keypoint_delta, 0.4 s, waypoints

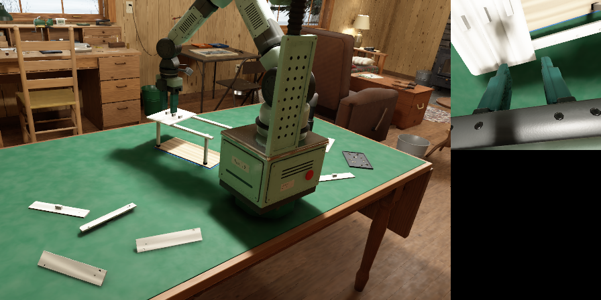R -180 437 1268, 0 100 1, 78 0 -62, 42. Camera 1392, 3 42 90, 100 -8 0

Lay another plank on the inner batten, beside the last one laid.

R427522380515499512485499485
